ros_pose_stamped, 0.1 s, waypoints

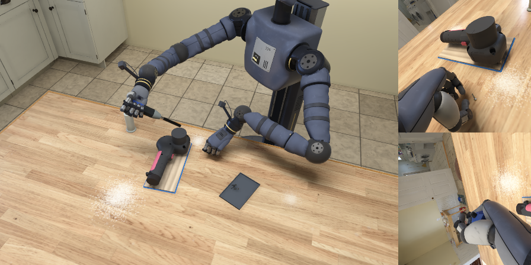R 760 62 338, 34 87 35, 67 4 -74, 0, tips 37 64 102, 20 37 70, 5 36 70, -9 34 69, -23 32 68. L 461 126 21, 5 -19 -98, -99 -10 -3, 3, tips 17 -34 107, 18 -60 108, 6 -43 74, -10 -40 66, -21 -39 60. Base. Camera 992 856 1016, -38 -60 -70, -84 53 0
right_pose: {position: {x: 0.7601, y: 0.0623, z: 0.3382}, orientation: {x: -0.564, y: -0.084, z: -0.405, w: 0.715}}
right_gripper: {position: 0.0000}
right_thumb: {thumb_x: 0.0372, thumb_y: 0.0640, thumb_z: 0.1024}
right_index: {index_x: 0.0199, index_y: 0.0371, index_z: 0.0703}
right_middle: {middle_x: 0.0052, middle_y: 0.0361, middle_z: 0.0701}
right_ring: {ring_x: -0.0093, ring_y: 0.0336, ring_z: 0.0688}
right_little: {little_x: -0.0227, little_y: 0.0321, little_z: 0.0675}
left_pose: {position: {x: 0.4609, y: 0.1259, z: 0.0206}, orientation: {x: 0.738, y: -0.667, z: 0.084, w: 0.053}}
left_gripper: {position: 0.0027}
left_thumb: {thumb_x: 0.0175, thumb_y: -0.0340, thumb_z: 0.1067}
left_index: {index_x: 0.0180, index_y: -0.0604, index_z: 0.1078}
left_middle: {middle_x: 0.0058, middle_y: -0.0430, middle_z: 0.0739}
left_ring: {ring_x: -0.0099, ring_y: -0.0398, ring_z: 0.0657}
left_little: {little_x: -0.0209, little_y: -0.0387, little_z: 0.0598}
base: {forward: 0.0000, left: 0.0000, turn_left: 0.000}

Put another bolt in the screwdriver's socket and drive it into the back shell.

right_pose: {position: {x: 0.7601, y: 0.0631, z: 0.3392}, orientation: {x: -0.567, y: -0.082, z: -0.402, w: 0.714}}
right_thumb: {thumb_x: 0.0333, thumb_y: 0.0740, thumb_z: 0.0970}
right_index: {index_x: 0.0191, index_y: 0.0423, index_z: 0.0520}
right_middle: {middle_x: 0.0062, middle_y: 0.0441, middle_z: 0.0511}
right_ring: {ring_x: -0.0096, ring_y: 0.0418, ring_z: 0.0458}
right_little: {little_x: -0.0216, little_y: 0.0381, little_z: 0.0455}
left_pose: {position: {x: 0.4613, y: 0.1264, z: 0.0213}, orientation: {x: 0.716, y: -0.691, z: 0.082, w: 0.056}}
left_index: {index_x: 0.0184, index_y: -0.0602, index_z: 0.1078}
left_middle: {middle_x: 0.0057, middle_y: -0.0432, middle_z: 0.0742}
left_little: {little_x: -0.0206, little_y: -0.0386, little_z: 0.0598}
base: {forward: 0.0001, left: 0.0000, turn_left: 0.000}
